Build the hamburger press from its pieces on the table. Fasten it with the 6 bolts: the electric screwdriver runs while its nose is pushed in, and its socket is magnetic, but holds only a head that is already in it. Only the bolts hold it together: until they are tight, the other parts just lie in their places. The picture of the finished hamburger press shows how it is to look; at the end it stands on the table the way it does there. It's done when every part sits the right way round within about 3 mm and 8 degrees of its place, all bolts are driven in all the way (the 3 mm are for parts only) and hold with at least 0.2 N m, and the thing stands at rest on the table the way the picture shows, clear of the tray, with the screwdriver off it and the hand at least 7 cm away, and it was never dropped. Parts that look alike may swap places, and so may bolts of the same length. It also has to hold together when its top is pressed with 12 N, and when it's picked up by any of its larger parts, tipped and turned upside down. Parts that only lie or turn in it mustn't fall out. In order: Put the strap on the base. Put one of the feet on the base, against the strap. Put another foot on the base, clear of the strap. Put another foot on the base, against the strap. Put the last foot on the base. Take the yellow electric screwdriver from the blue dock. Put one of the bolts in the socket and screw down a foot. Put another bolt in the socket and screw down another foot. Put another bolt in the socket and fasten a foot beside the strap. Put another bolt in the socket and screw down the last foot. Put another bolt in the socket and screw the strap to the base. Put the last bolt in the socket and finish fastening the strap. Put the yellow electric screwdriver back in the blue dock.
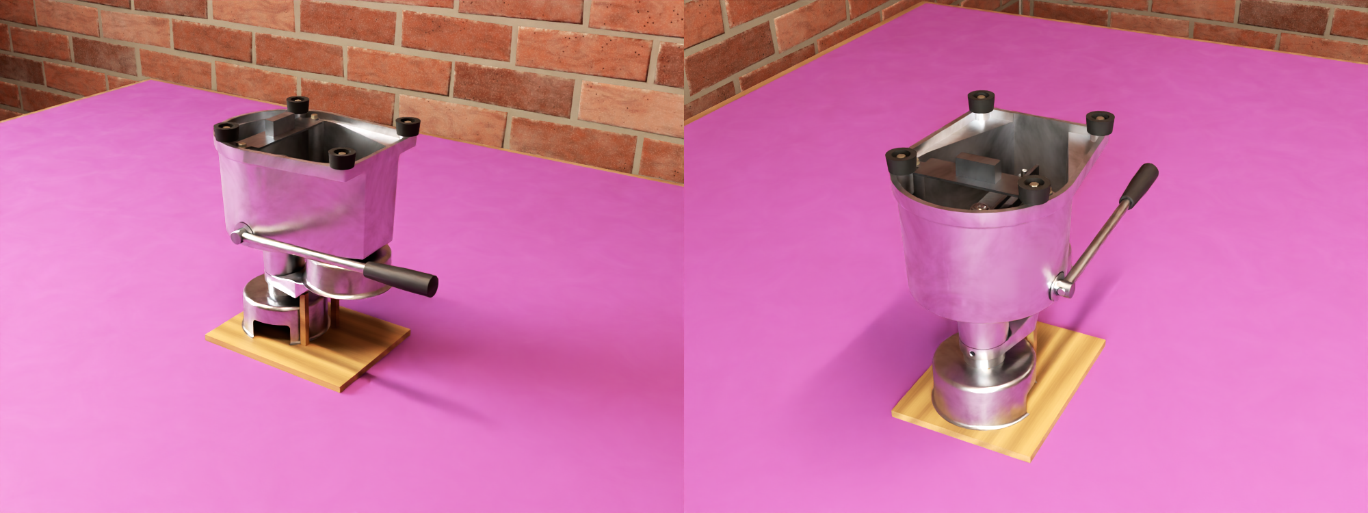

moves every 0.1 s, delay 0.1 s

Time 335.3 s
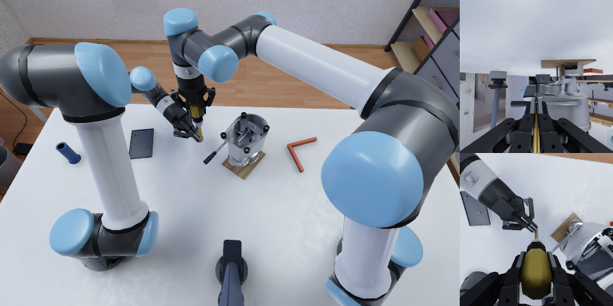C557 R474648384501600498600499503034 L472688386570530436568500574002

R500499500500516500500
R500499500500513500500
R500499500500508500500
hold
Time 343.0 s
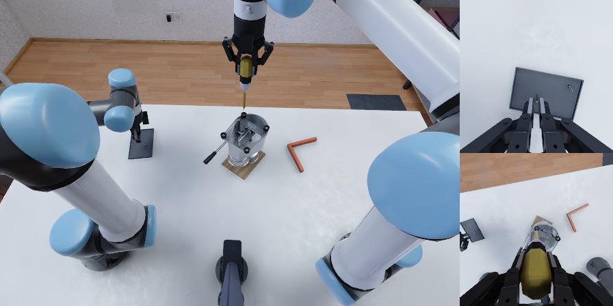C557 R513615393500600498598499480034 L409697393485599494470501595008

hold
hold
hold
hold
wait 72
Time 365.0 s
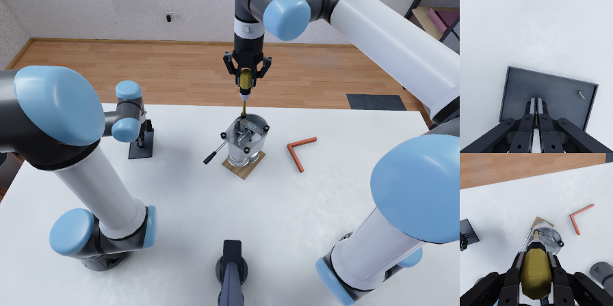C557 R513626393500600498598500480034 L409708393484599495470500595002

hold
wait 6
R500501500
R500495500
R500488499
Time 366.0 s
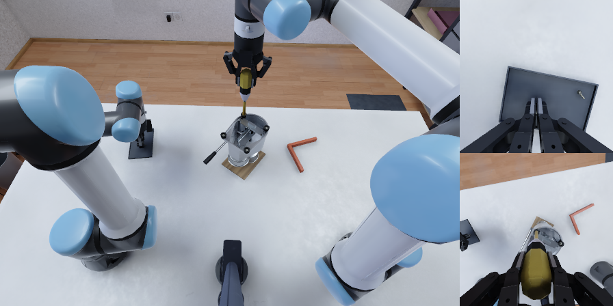C557 R513625393500600498598500480034 L409708393484599495470500595002

R500480499
R500476500
R500481501
R500489500
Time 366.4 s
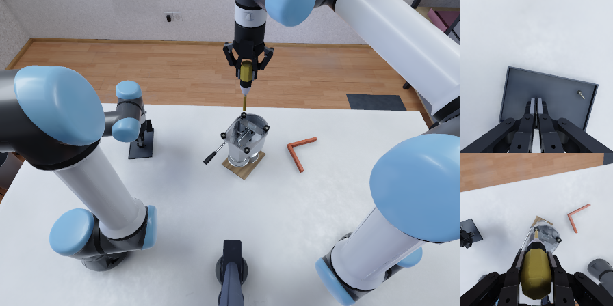C557 R513617393500600498598500480034 L409708393484599495470500595002

R500495500
hold
hold
hold
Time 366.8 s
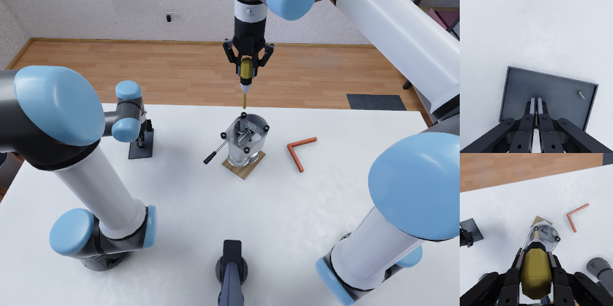C557 R513616393500600498598499480034 L409708393484599495470500595002

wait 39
R499499500
R493499499 L500493500
R485500497500499500500 L501486500
R473503493500498500500 L507482499497504496500
R463507491500497500500 L514481498492509492500
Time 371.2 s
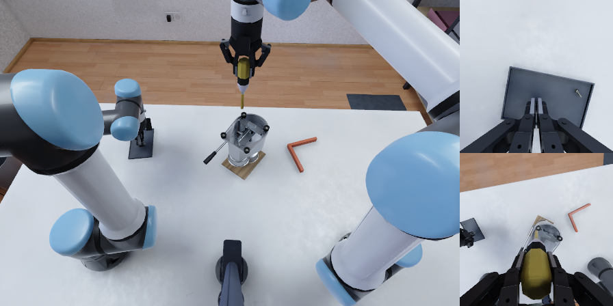C557 R510616393500600498598499480034 L409705393484599496470499595002

R458513490500496500500 L522484497488514488500
R458519489500496500500 L529489497486518484500
R461526490500497500500 L532491497485519481500
R463531491500497501500 L533490497485519478500
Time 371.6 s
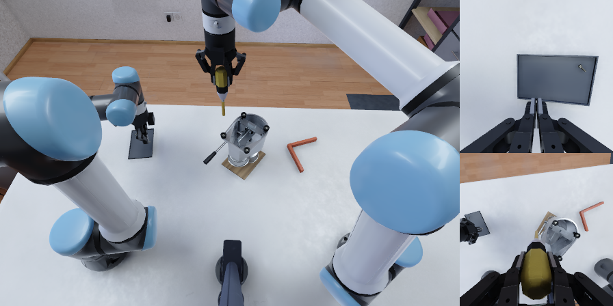C557 R493622389501600498599499485034 L418699392497598483490517598002

R466533492500497501500 L533490496486518477500
R470530493500497501500 L535491496487516476500
R477524495 L537491496488515474500
R485516497500498501500 L539491496489514473500
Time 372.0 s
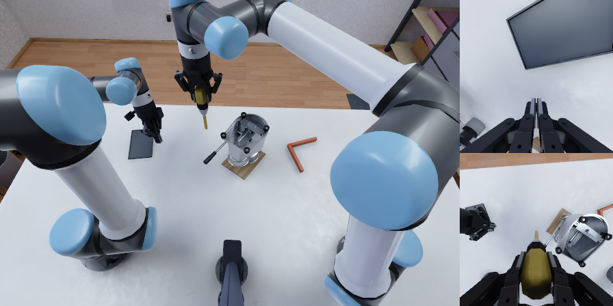C557 R477637385501600498599499490034 L435694390523588459528534590002

R492508498 L540491495490513472500
L539492495491511471500
L539493496492508470500
L540494497493506469500
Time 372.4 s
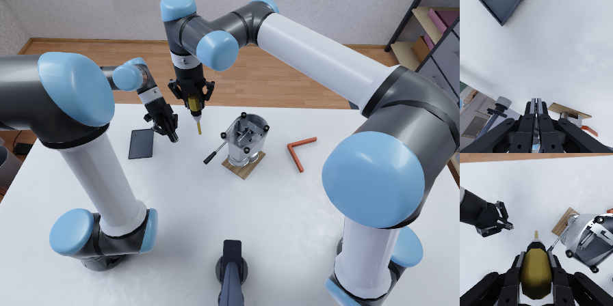C557 R474640384500600498600500492034 L451690387545568442557528577002

L540496497494503469500
L538497497495500471500
L531498499497498476500
L521499501498498483500
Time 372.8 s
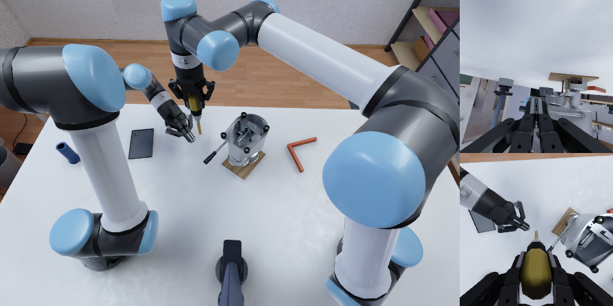C557 R474640384500600498600500491034 L468688386565540435568507573002

L510500500498499491500
L504500500499499497500
hold
L500500500
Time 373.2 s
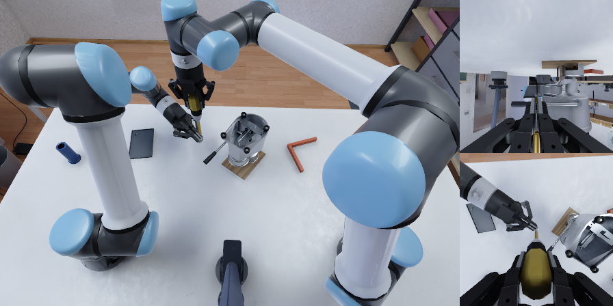C557 R474640384500600498600500491034 L472688386570531435568501574002

hold
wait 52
R500501500
R501507499500498500500
R501512498500497500500
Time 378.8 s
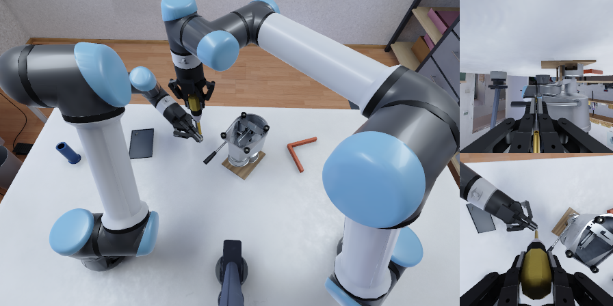C557 R474641384500600498600500492034 L472688386570531436567501574002

R500512499500497500500
R500509500500496500500
R500507500500496500500
R500505500500497500500
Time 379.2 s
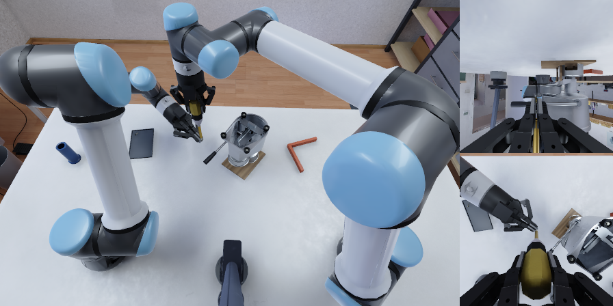C557 R474646384500600498600500497034 L472688386570531436567501574002

R500503500501497500500
R500501500501497500500
R500500500500498500500
hold
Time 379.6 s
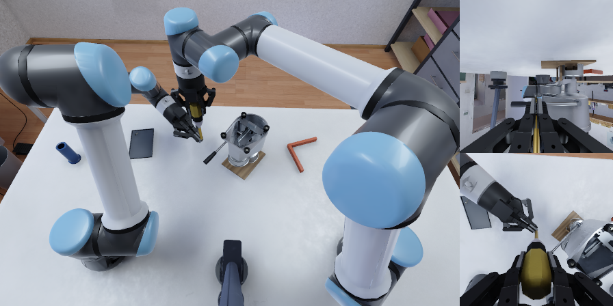C557 R474647384500600499600500501034 L472688386570531436567501574002

hold
R500500500
hold
R500500500500499500500
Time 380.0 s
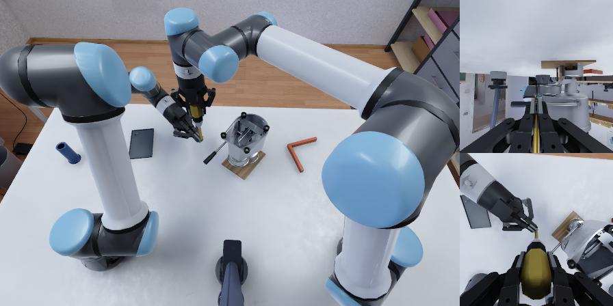C557 R474648384500600498600500502034 L472688386570531436567501574002

R499499500500496500500
R499499500500494500500
R499499499500493500500
R500499498
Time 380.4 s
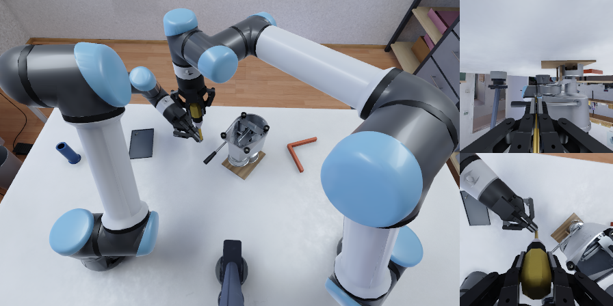C557 R474648384501600498600499510034 L472688386570531436567501574002

R501499498500504500500
R502499499499512500500
R503499500499514500500
R502499501499510500500
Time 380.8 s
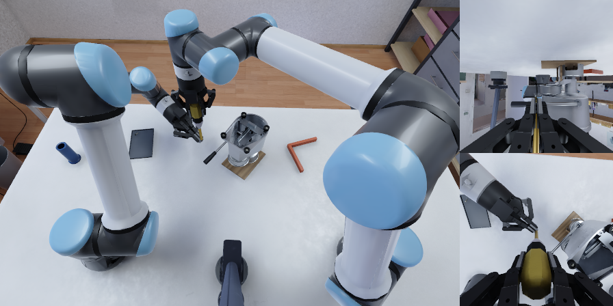C557 R475648384500600499600500497034 L472688386570531436567501574002

R501499502499499499500
R500499502500489499500
R499499502500485499500
R498499501500485499500 L499499500
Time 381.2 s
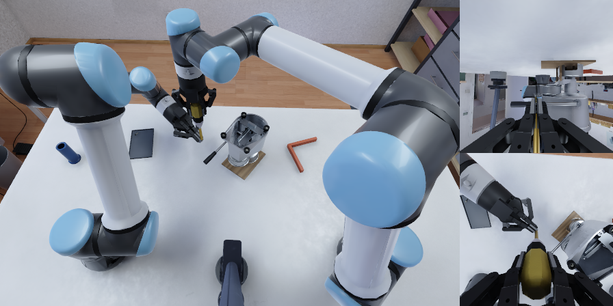C557 R474648384500600498600500508034 L472688386570531436567501574002

R498499500501487500500
R499499499501493500500
R500500499500505500500
R501500499500514500500
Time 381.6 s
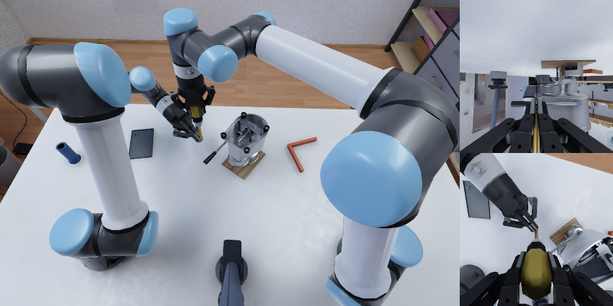C557 R474648384501600498599500516034 L472688386570531436567501574002

R501500499500518500500
R501500500500518500500
R501500500500516500500 L500500500
R501500500500512500500
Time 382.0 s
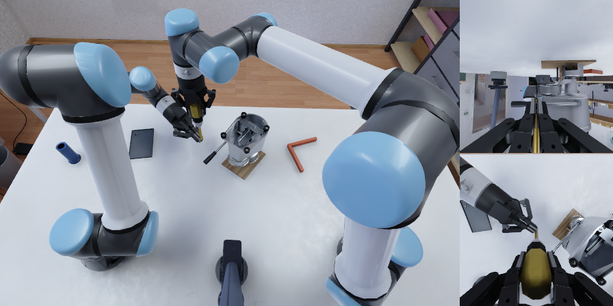C557 R474648384500600498600500493034 L472688386570531436567501574002

R500500500500506499500
R500500500500502499500
hold
hold
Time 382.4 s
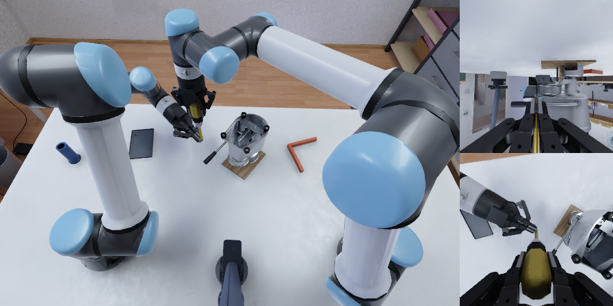C557 R474648384500600498599500484034 L472688386570531436567501574002

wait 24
L500500500500500499514
L500500500500500499507
hold
hold
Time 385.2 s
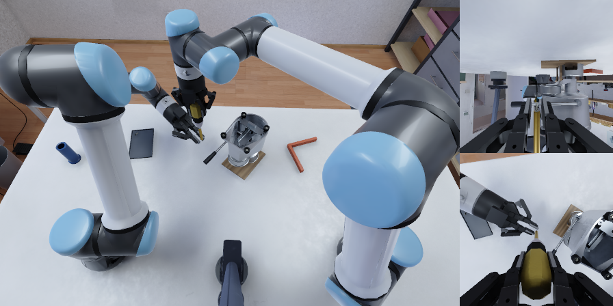C557 R474649384501600498599499484034 L472688386570531436567500574012

hold
hold
R500497500 L499500501
R500491500 L493500505
R500485500 L486500510501501500496
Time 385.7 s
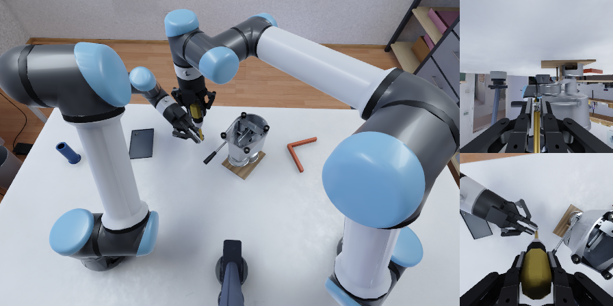C557 R474648384501600498599499485034 L472688386570530436567500574013

R502478500 L480499514506503500500
R507472499 L476499514513505499500
R513463498 L472499512521507498500
R518456498 L470500510527510497500
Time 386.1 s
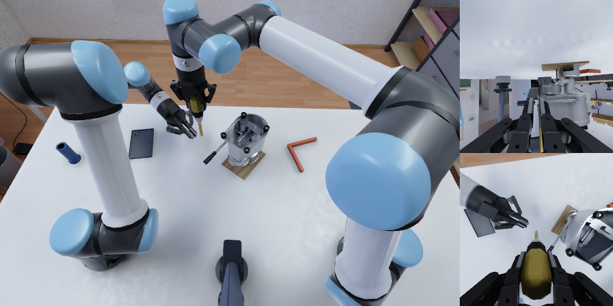C557 R476640384501600499599499485034 L464688391568536436570493571008

R522455498 L472501508530512499500
R526458497 L474502507530513501500
R533465496 L473503507530514502500
R540472495 L470505508530514503500
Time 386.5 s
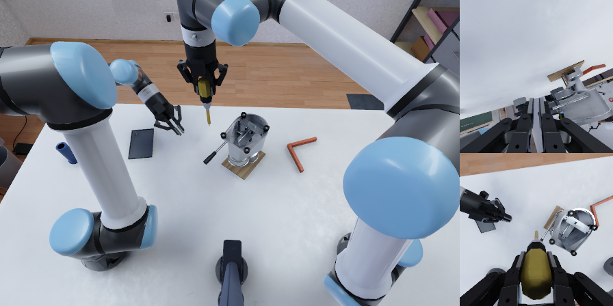C557 R485622382500600499599500485034 L452688395560559446580465549008

R545482493 L464506511530515505500
R548491492 L459507513529515507500
R549498492 L455508514528515509500
R549502491 L452509513527515511500
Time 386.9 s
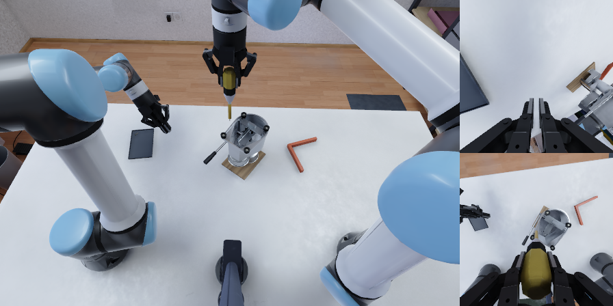C557 R504614380500600498599500485034 L436691400546581465589455513008

R546505491 L452510513526515513500
R542504492 L455510513525514514500
R532503495 L458509513523514516500
R522501496 L461508512522513517500
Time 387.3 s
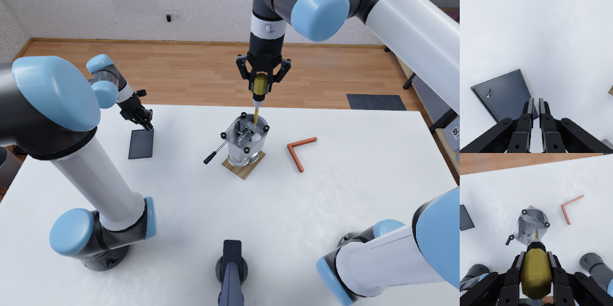C557 R526616375500600498599500484034 L414695407524597494594475475008

R510500498 L471507508517510515500
L480504505512507511500
L490502503507504506500
R500499500 L497501501
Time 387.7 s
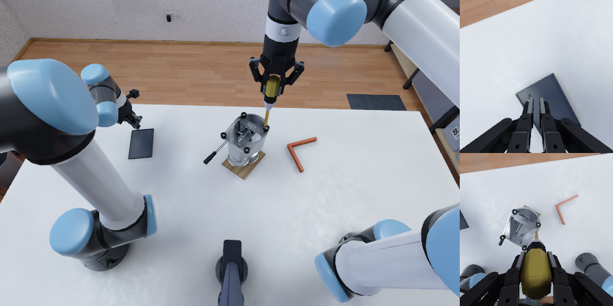C557 R530616375500600498599499484034 L403697410508599512592498460008

hold
hold
hold
hold
hold
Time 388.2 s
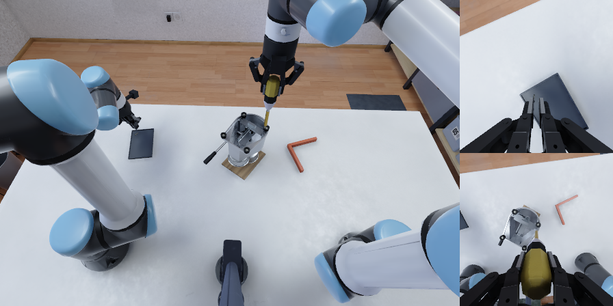C557 R530616375500600498599499485034 L402698410506599514591500459008

hold
hold
hold
hold
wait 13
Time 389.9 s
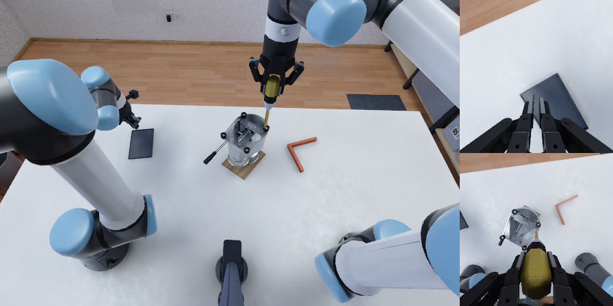C557 R530616375500600498599499485034 L402698410506599514591500459008

hold
hold
hold
hold
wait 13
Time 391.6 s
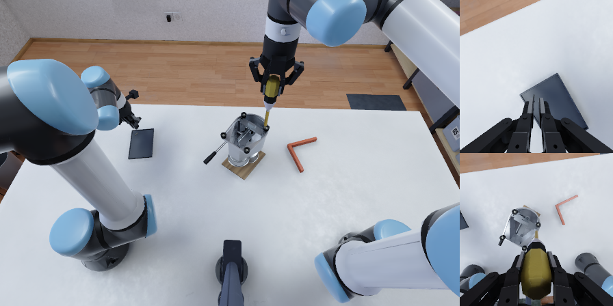C557 R530616375500600498599499485034 L402698410506599514591500459008

hold
hold
hold
hold
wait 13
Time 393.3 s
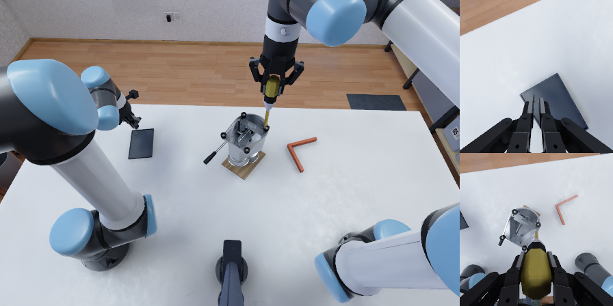C557 R530616375500600498599499485034 L402698410506599514591500459008

hold
hold
hold
hold
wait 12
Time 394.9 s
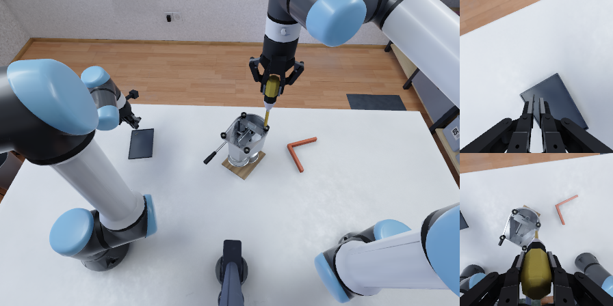C557 R530616375500600498599499485034 L402698410506599514591500459008

hold
hold
hold
hold
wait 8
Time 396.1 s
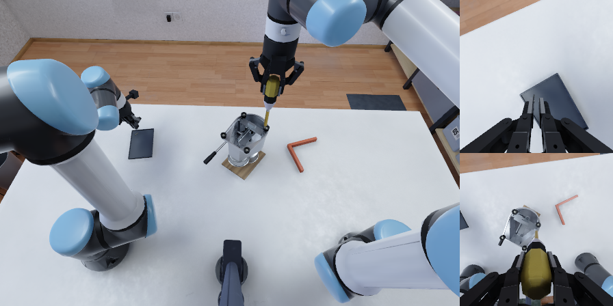C557 R530616375500600498599499485034 L402698410506599514591500459008

hold
hold
hold
hold
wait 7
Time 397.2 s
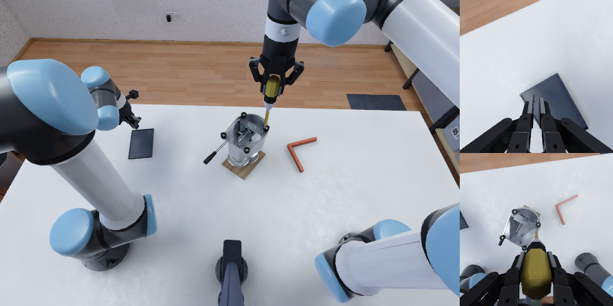C557 R530616375500600498599499485034 L402698410506599514591500459008

hold
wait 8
R500504500 L500505498497502502500
R499511500 L499511495494506503500
R499514500 L498514492492509504500
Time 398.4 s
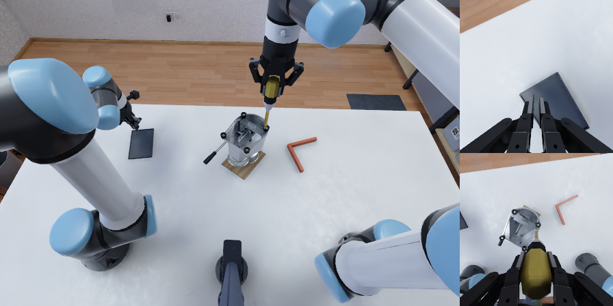C557 R530618375501600498599499485034 L402700409504599510589501455008

R499512501 L498515492491510505500
R499509500 L499513494493507504500
R499506500 L500509498
R500503500 L500506499499500501500
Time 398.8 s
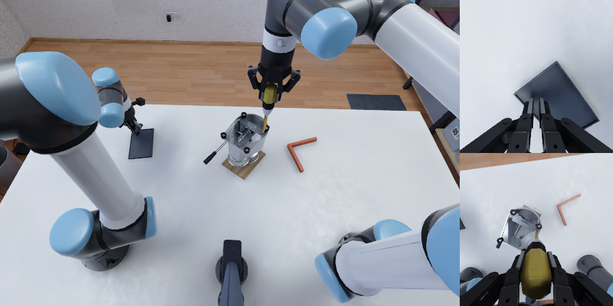C557 R529623375500600498599499485034 L401705407500600500584500446008

R500501500 L500505499
R500501500 L500504500
R500502500 L500503500
L500502500
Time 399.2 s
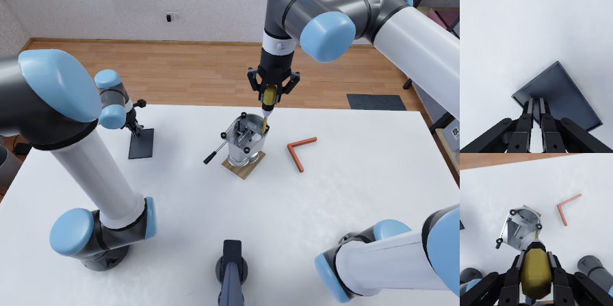C557 R529624375500600498599499485034 L401707407499600500585501447008

hold
L502502498
L504501495
L505501494
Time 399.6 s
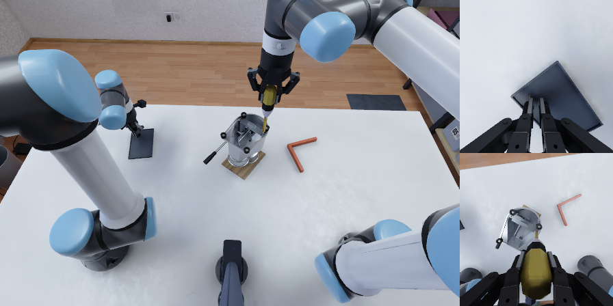C557 R529624375500600498599499485034 L402707406499600500585501447008

L505502494
L504501496
L502500498
hold
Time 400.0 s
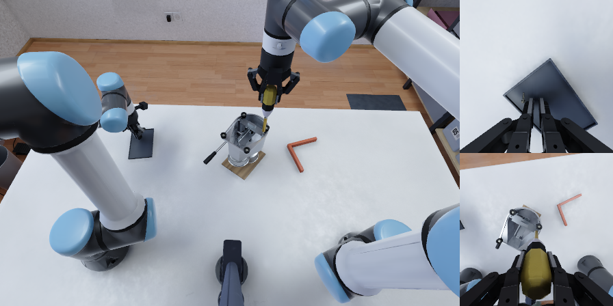C557 R529624375500600498599499485034 L404707404499600500585501447008

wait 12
L500499500
R500499500 L500495500
R501498500 L500490501
R501497500 L499485505504500497500
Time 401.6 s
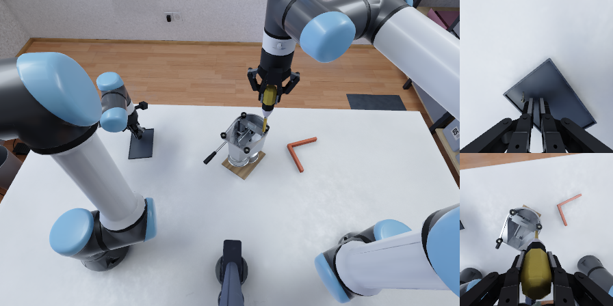C557 R529624375500600498599499485034 L404706404499600500585501447008

L499482510508500495500
L499483510509500494500
R500500500 L499487508508500495500
R500501500 L499492505505500497500
